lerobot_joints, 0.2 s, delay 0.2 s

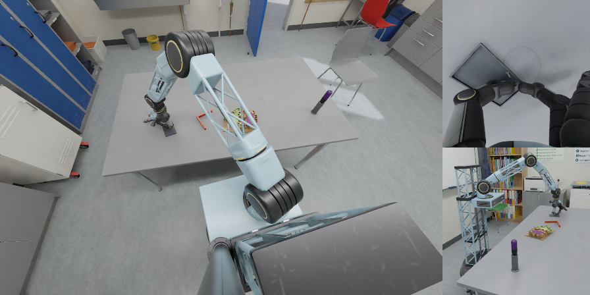R joints -19 57 16 87 -18 29 -13, 744 411 12, 11 15 -98, 57 80 19, 5, tips 0 -15 158, 30 125 157, 0 13 160, -30 123 158. Torso joints 502. Base. Camera 3 186 875, 47 -13 -88, -26 -96 0
{"j1.pos": -18.8, "j2.pos": 57.3, "j3.pos": 16.1, "j4.pos": 86.7, "j5.pos": -17.8, "j6.pos": 28.5, "j7.pos": -13.1, "grip.pos": 4, "thumb_x.pos": 0.0, "thumb_y.pos": -15.3, "thumb_z.pos": 157.8, "index_x.pos": 30.3, "index_y.pos": 124.7, "index_z.pos": 157.1, "middle_x.pos": 0.0, "middle_y.pos": 13.4, "middle_z.pos": 160.0, "ring_x.pos": -30.3, "ring_y.pos": 123.3, "ring_z.pos": 158.3, "t1.pos": 501.8, "forward.pos": 0.0, "left.pos": 0.0, "turn_left.pos": 0.0}

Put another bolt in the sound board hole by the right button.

{"j1.pos": -18.8, "j2.pos": 57.6, "j3.pos": 16.0, "j4.pos": 86.4, "j5.pos": -17.9, "j6.pos": 28.4, "j7.pos": -13.1, "grip.pos": 4, "thumb_x.pos": 0.0, "thumb_y.pos": -14.4, "thumb_z.pos": 158.2, "index_x.pos": 30.3, "index_y.pos": 125.1, "index_z.pos": 156.9, "middle_x.pos": 0.0, "middle_y.pos": 12.0, "middle_z.pos": 160.0, "ring_x.pos": -30.3, "ring_y.pos": 125.0, "ring_z.pos": 157.1, "t1.pos": 501.7, "forward.pos": 0.0, "left.pos": 0.0, "turn_left.pos": 0.0}
